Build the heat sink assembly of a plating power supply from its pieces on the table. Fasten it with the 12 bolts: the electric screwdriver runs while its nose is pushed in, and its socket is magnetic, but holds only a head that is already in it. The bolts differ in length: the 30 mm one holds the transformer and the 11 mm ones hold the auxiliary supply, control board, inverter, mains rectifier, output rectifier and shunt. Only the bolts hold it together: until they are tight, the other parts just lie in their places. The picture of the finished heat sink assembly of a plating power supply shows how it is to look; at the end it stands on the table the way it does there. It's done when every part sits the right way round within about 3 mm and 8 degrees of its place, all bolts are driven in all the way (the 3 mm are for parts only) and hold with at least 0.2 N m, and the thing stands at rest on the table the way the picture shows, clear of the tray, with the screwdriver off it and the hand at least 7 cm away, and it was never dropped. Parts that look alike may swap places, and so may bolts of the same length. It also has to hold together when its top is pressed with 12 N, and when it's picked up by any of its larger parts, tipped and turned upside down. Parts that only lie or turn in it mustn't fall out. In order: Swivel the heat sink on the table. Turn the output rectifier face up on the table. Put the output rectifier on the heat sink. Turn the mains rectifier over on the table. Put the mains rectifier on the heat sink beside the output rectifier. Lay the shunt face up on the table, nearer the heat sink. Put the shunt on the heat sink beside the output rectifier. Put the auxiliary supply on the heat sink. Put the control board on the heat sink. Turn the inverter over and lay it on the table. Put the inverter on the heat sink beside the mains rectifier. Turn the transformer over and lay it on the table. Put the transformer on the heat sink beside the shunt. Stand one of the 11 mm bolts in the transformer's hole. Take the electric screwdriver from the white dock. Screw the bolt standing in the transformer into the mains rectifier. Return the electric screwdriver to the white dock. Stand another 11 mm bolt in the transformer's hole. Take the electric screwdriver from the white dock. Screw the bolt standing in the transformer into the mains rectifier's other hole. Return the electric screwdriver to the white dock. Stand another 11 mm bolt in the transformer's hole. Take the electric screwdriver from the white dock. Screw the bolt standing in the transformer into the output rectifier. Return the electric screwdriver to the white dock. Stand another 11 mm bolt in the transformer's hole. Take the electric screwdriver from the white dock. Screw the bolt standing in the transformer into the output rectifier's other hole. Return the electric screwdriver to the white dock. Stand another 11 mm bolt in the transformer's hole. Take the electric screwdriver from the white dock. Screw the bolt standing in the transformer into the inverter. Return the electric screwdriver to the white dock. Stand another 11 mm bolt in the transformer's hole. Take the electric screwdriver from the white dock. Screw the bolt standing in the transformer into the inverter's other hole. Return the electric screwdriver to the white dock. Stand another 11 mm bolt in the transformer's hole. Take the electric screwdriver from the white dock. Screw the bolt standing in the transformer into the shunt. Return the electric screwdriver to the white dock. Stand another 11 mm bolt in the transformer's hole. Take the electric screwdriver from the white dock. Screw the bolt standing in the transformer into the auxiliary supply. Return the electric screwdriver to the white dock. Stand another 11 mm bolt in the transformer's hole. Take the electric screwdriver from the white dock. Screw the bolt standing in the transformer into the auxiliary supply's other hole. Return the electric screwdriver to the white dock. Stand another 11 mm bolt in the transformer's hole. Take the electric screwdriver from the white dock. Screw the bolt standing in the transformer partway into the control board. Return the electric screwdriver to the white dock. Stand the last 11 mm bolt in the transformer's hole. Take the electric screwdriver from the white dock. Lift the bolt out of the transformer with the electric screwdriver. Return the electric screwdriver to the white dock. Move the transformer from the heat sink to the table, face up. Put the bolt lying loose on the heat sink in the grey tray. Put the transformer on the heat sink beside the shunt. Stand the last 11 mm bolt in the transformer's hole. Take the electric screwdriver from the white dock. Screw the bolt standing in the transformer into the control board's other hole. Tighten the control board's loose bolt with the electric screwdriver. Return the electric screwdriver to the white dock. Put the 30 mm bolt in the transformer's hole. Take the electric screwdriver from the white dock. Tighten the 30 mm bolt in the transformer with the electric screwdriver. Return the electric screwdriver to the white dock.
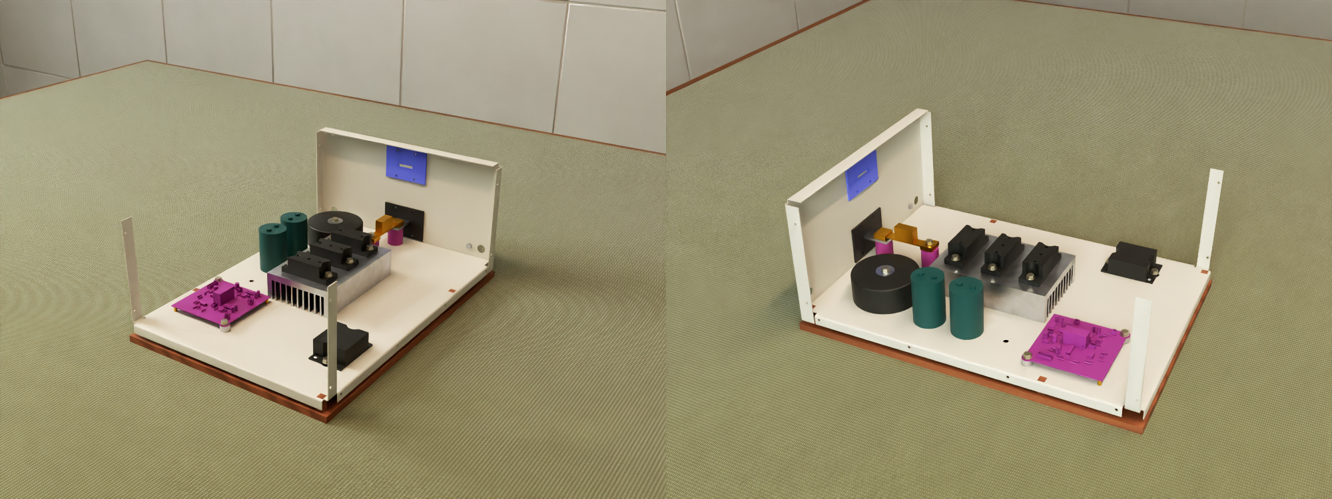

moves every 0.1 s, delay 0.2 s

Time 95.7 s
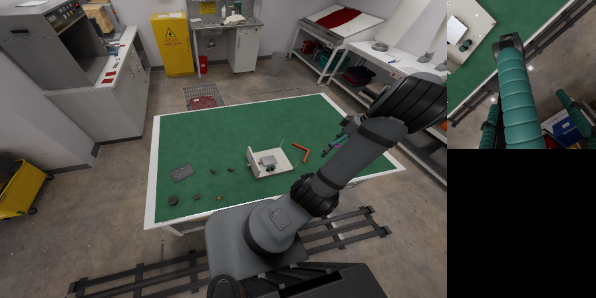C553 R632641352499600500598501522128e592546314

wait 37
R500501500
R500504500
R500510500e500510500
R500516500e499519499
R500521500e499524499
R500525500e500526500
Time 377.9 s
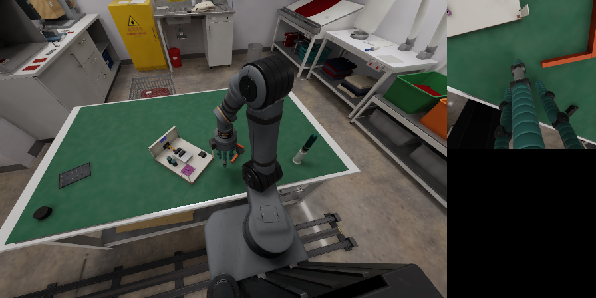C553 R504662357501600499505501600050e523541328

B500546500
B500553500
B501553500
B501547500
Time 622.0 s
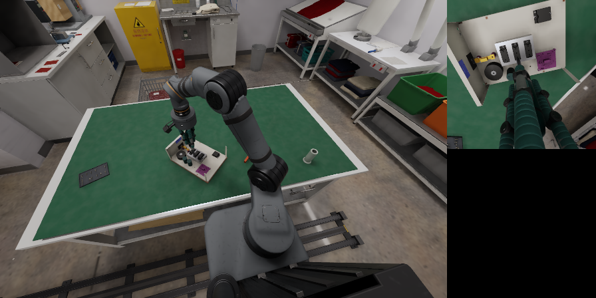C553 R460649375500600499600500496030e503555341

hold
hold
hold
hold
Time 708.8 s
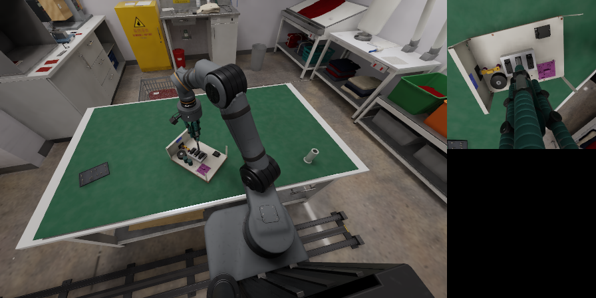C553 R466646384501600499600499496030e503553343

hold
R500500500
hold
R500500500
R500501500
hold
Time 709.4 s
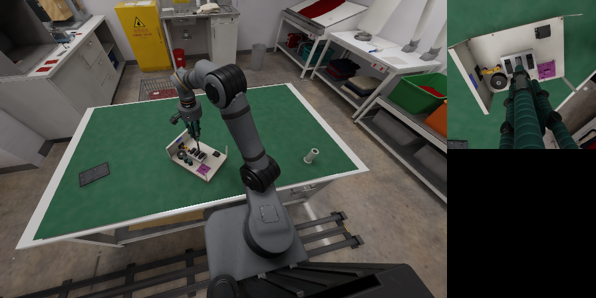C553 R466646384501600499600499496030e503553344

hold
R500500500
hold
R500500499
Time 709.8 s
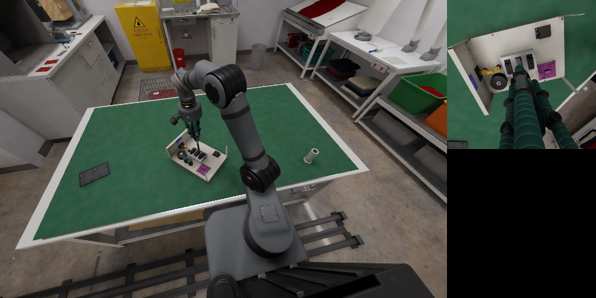C553 R466646384501600499600499496030e503553344

R500500499
R501500500
R501501500
R500499500
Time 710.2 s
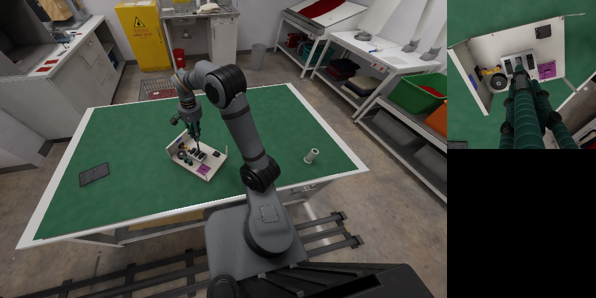C553 R466647384501600499600499496030e503553344

hold
hold
hold
hold
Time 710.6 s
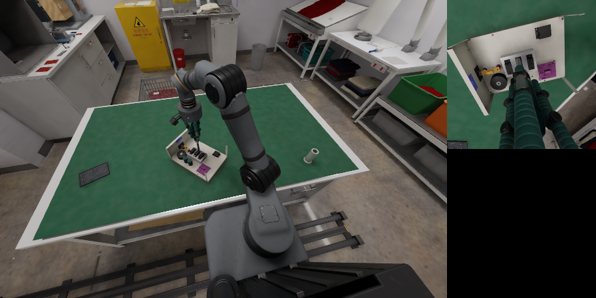C553 R466647384501600499600499496030e503553344

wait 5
R501500500
hold
R500500500
hold
R499499500
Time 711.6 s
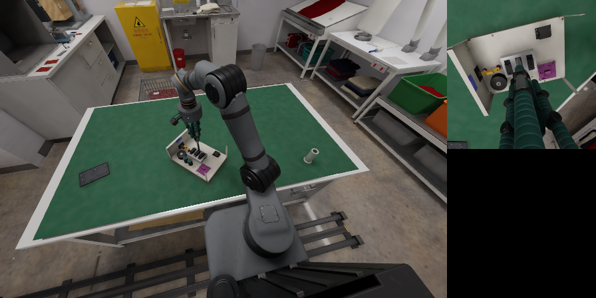C553 R466647384501600499600499496030e503553344

R499499499
R500499499
R501499499
hold
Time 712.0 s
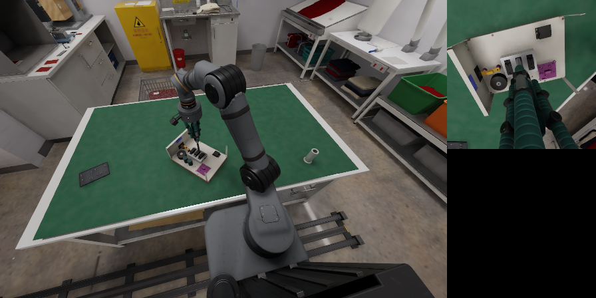C553 R466647384501600499600499495030e503553344

R501499501
R500499501
hold
R499499499
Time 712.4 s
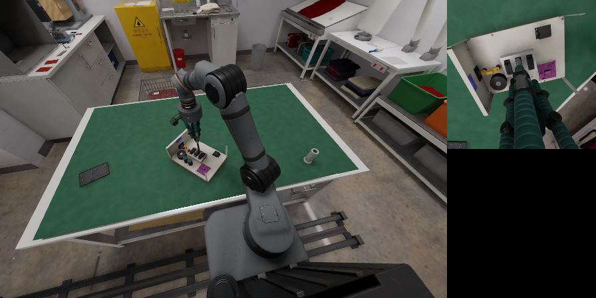C553 R466647384501600499600499496030e503553344

hold
hold
R500499499
R501499499
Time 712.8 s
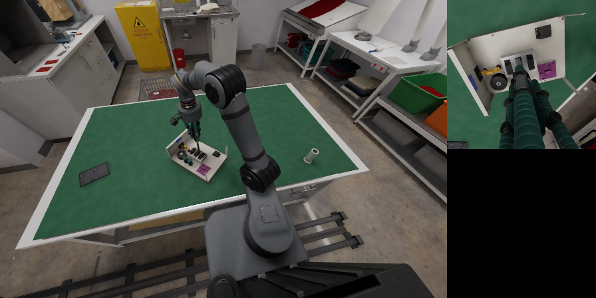C553 R466647384501600499600499495030e503553344

R501499500
R500499501
hold
R499499500
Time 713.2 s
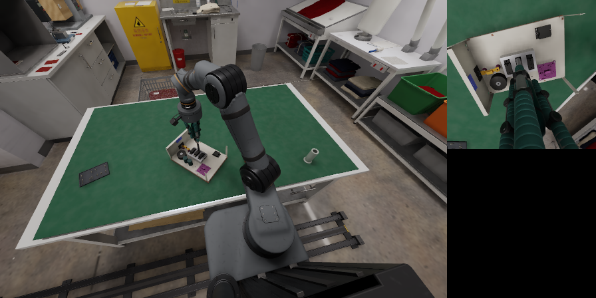C553 R466647384501600499600499496030e503553344

hold
R500499499
R501500499
hold
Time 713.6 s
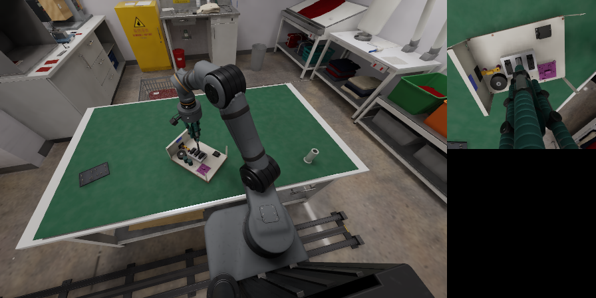C553 R466647384501600499600499496030e503553344

R500499500
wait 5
R500500500
hold
R500500500
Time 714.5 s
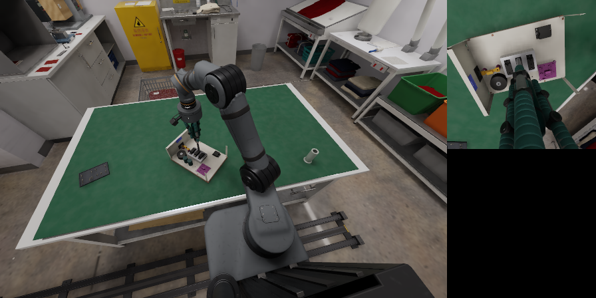C553 R466647384501600499600499496030e503553344

R500499500
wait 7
R500500500
R500502500
R500504500
hold
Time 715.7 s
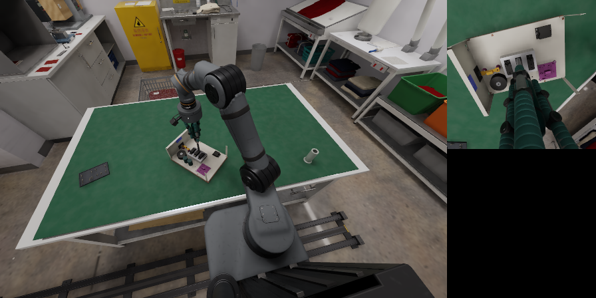C553 R466647384501600499600499496030e503553344

hold
R500503500
hold
R501504500
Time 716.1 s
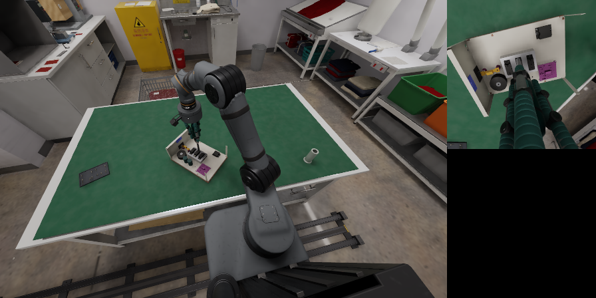C553 R466648384501600499600499495030e502554344

hold
R500503501
hold
R500504500
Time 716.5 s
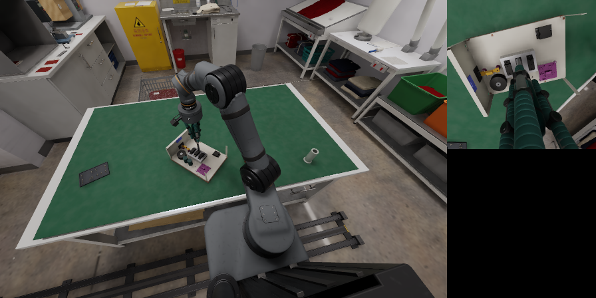C553 R466648384500600499600500496030e503554344

hold
hold
hold
hold
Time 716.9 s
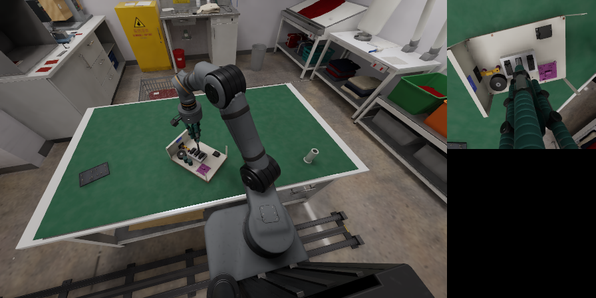C553 R466648384501600499600499496030e502554344

hold
R500504501
hold
hold
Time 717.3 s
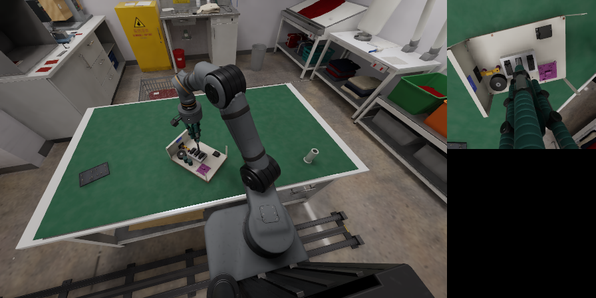C553 R466648384501600499600499496030e502554344

hold
hold
hold
R500504500
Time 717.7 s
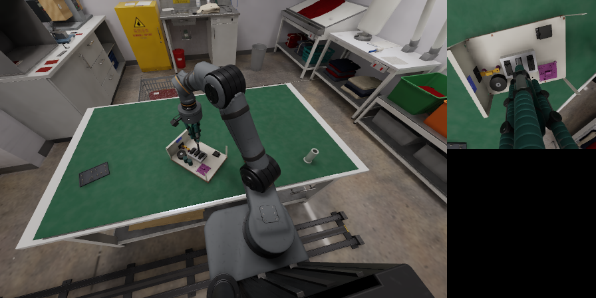C553 R466649384501600499600499496030e502554345

hold
hold
hold
hold
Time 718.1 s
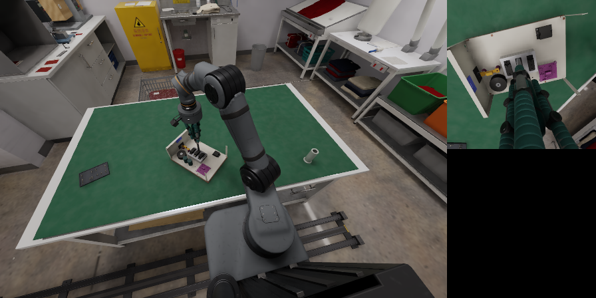C553 R466649384501600499600499495030e502554345

R500504500
hold
hold
hold
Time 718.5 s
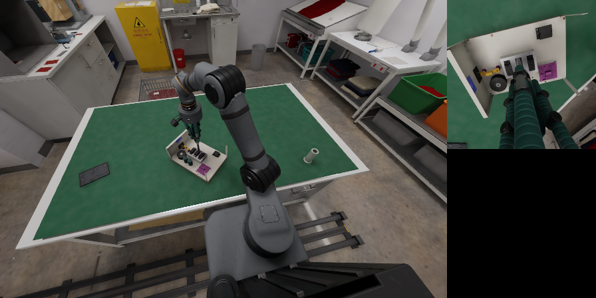C553 R466649384501600499600499496030e502554345

hold
R500504501
hold
hold
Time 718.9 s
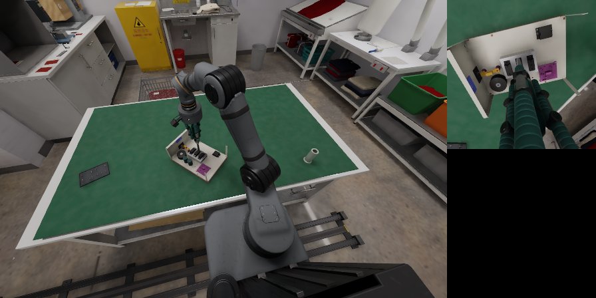C553 R466649384501600499600499496030e502554345

hold
R501504500500500500500
hold
hold
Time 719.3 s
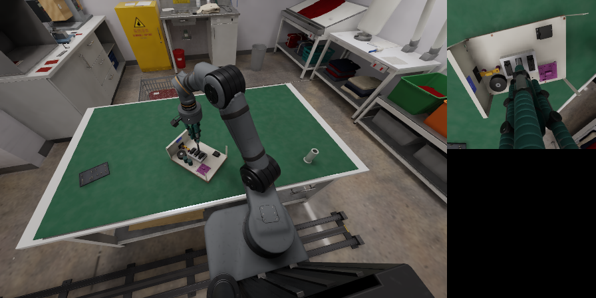C553 R466649384501600499600499496030e502554345

hold
Re488495496
hold
R499504500
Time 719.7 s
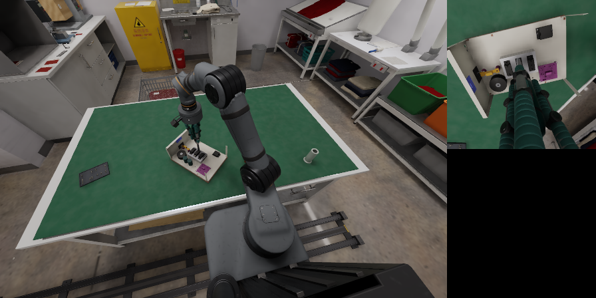C553 R466649384500600499600500496030e502554345

hold
hold
R500502501
R500501500
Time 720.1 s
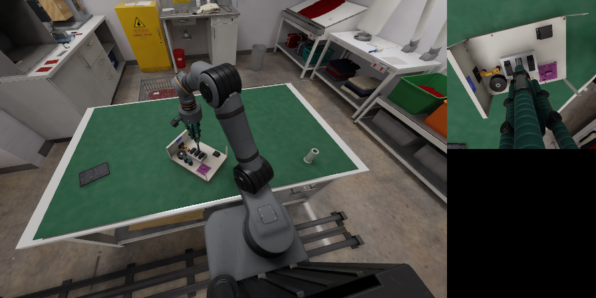C553 R466649384501600499600499496030e500552343

R500498500
R501493500
R504485500
R509473500
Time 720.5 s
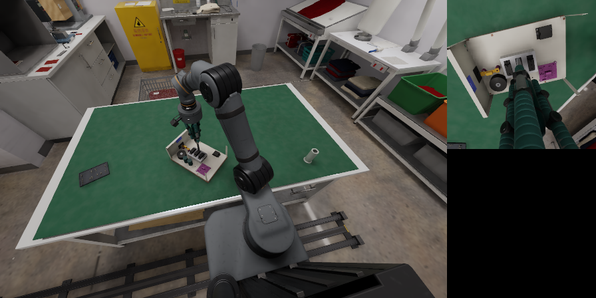C553 R466648384501600499600499496030e500552343

R518467499
R525466499
R531465499
R535466498
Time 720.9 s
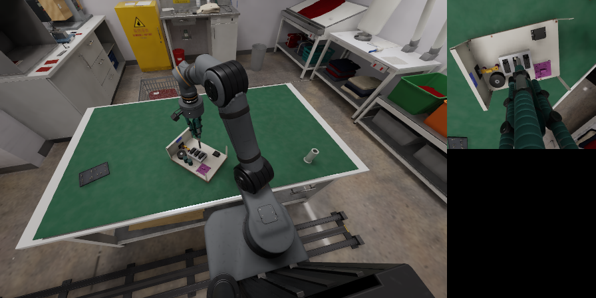C553 R470639384500600500600500496030e505549340

R539472497
R543479497
R547488498
R550495497
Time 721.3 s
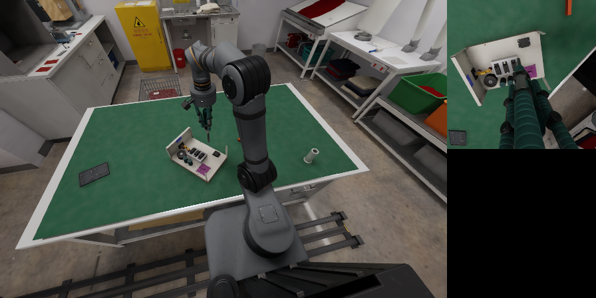C553 R485625383500600500600500496030e516544334

R552499497
R552500497
R551500497
R551499497
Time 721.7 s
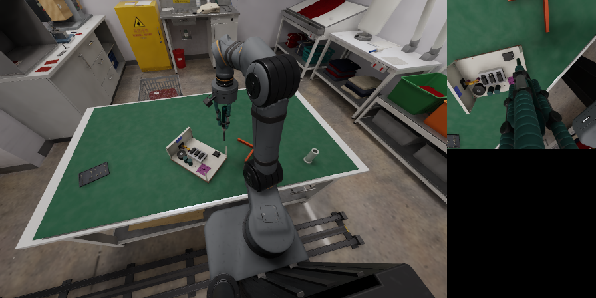C553 R506622382500600500600500496030e529541328

R551499496
R551499496
R551499497
R551499497
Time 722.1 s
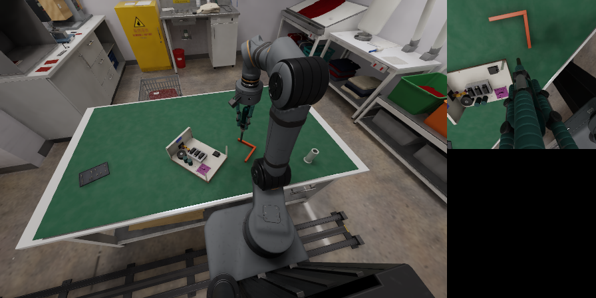C553 R529622381500600500600500496030e540540324

R552499497
R552499497
R551499497
R551499497
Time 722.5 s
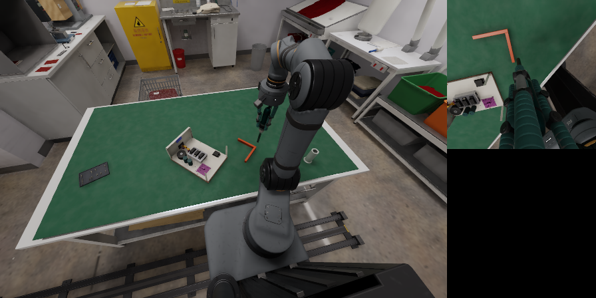C553 R551622380500600499600500496030e549540322

R551499497
R551500497
R551500496
R551499496
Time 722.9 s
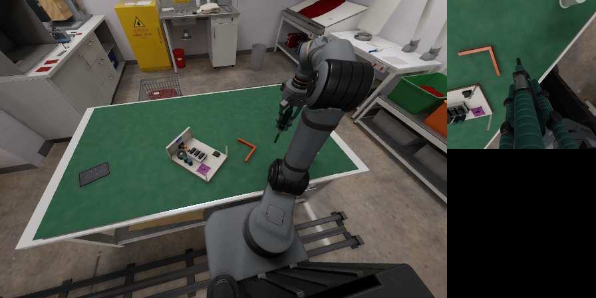C553 R574622379500600499600500496030e559541323

R551499497
R551500497
R551504497
R549508497
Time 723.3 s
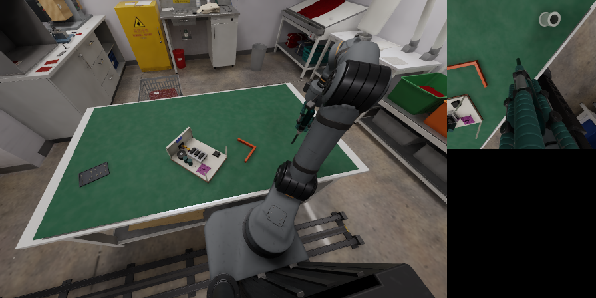C553 R596622378499600499600501496030e570543325

R546514497
R543519498
R536524498
R526527499
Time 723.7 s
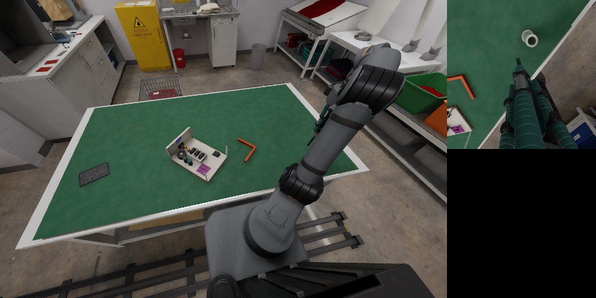C553 R618626376499600499600501496030e583547329

R514529500
R505530500
R500531501
R499532501
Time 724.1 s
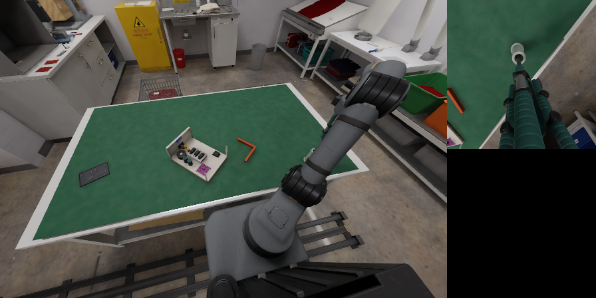C553 R630638376500600500600500496030e592552332

R499529500
R499524500
R498518500
R499512499
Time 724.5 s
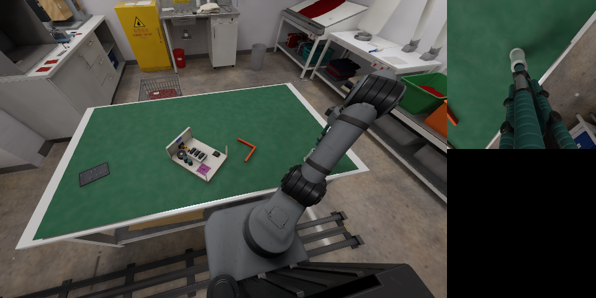C553 R631652376500600500600500496030e594555335

R500507499
R500504500
hold
hold
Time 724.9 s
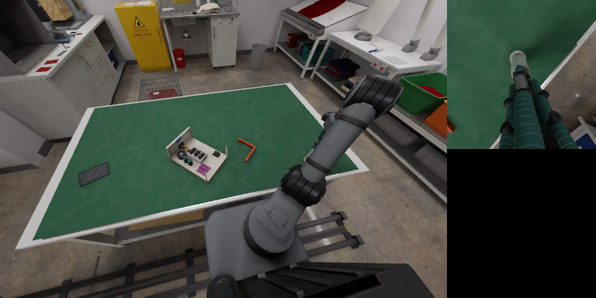C553 R630658376500600500600500496030e596557337

hold
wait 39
R501500500500500499528
hold
hold
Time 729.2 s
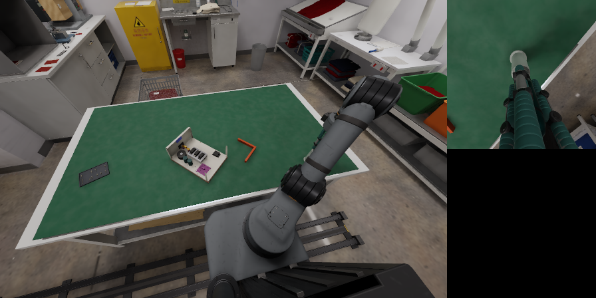C553 R630659376500600500600500496030e596557337

hold
hold
hold
hold
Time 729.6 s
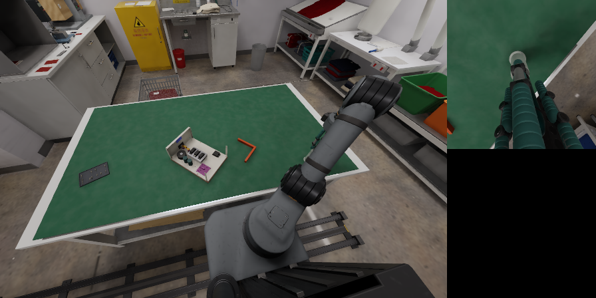C553 R631659376501600500600499496055e596557337

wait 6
R500499500
R499496500
R499487500
R499478500
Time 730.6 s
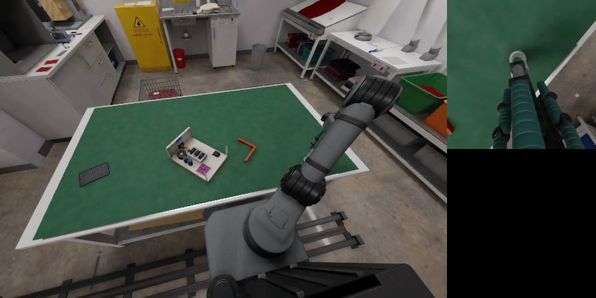C553 R631659376501600500600499496058e596557337

R500468500
R500461501
R498459501
R496459501500498501500
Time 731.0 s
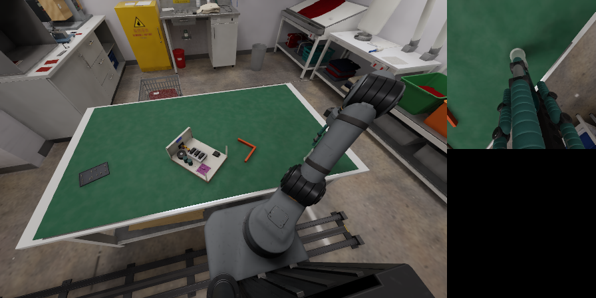C553 R630649376501600500600499496058e593554334

R488463501500494501500
R478469500499490500500
R465477501499485500500e480488490
R455486501499482500500
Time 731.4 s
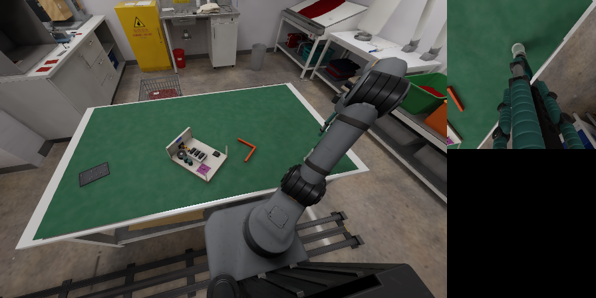C553 R628631376500600501600500500058e589550331

R451494500499480500500
R448499502499478501500
R448501502499478501500
R449500501499478501500
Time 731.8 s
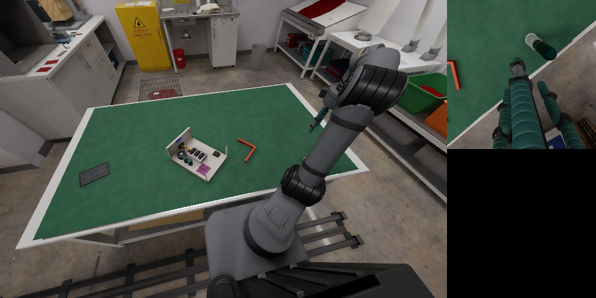C553 R610625376501600501597498526058e578545326

R449500501499478501500
R449500501499479501500
R450501502499479501500
R452503502499479501500
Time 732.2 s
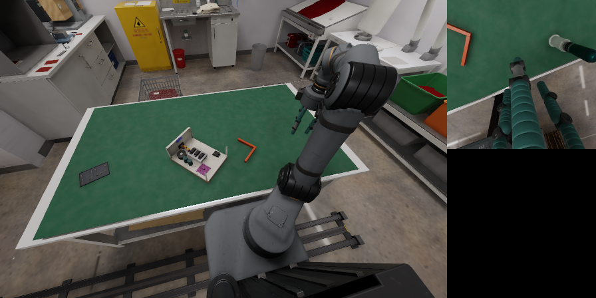C553 R587625377501600500582499557058e567541322

R456507502499481501500
R462510501500484501500
R473510501500488501500
R484508500500493501500
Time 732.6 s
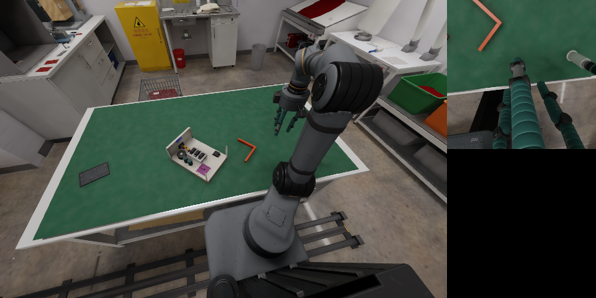C553 R569626377501600500564500577058e559540320

R492504500500497501500
hold
hold
R501500500
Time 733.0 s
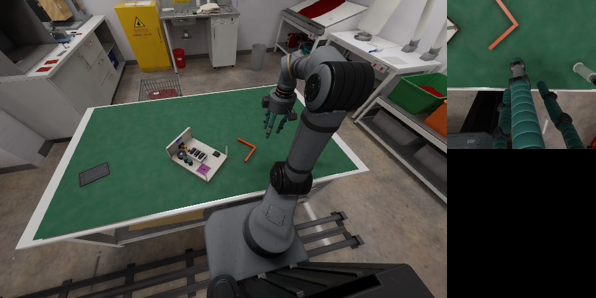C553 R558630377501600500551500586058e557540321

hold
B500502500
B500509500
B500518500
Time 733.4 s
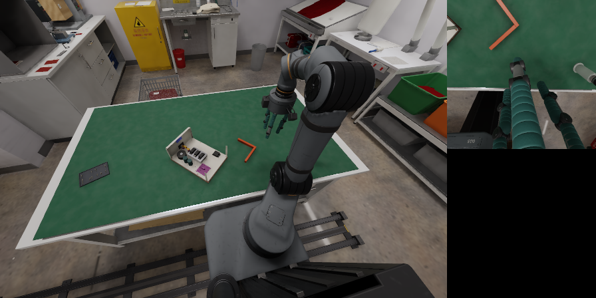C553 R558630377500600500551500586058e557540321

B500527500
B500536500
B501543500
B501549500
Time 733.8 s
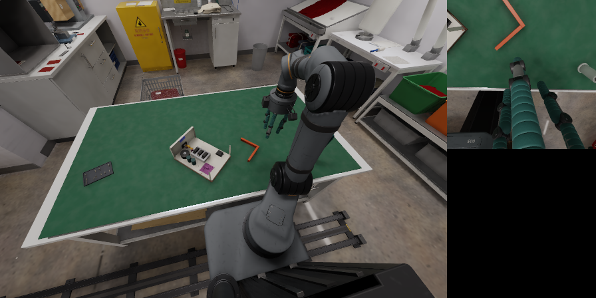C553 R558630377500600500551500586058e557540321

B500555500
B500561501
B500564501
B501567500
